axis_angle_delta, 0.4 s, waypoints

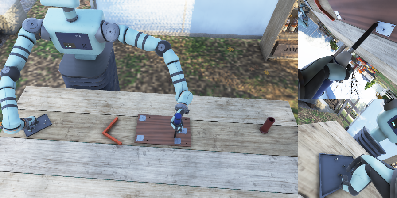R 534 -189 781, 0 0 -100, -98 18 0, 4, tips 15 27 90, 15 52 92, 5 36 62. L 589 635 915, 90 42 -9, -41 90 11, 0, tips 30 -55 86, 16 -29 60, 5 -28 60. Base. Camera 1201 517 1905, -63 -5 -77, -7 100 0

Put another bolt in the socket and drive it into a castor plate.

right position: 0.0 0.0 0.0; gripper: 0.4; thumb: 0.0 0.0 0.1; middle: 0.0 0.0 0.0
left position: 0.1 0.4 -0.1; rotation: 0.91 -0.37 -0.21 0.2; thumb: -0.2 -0.8 -0.5; index: 0.1 -0.7 -1.7; middle: 0.0 -1.0 -1.2
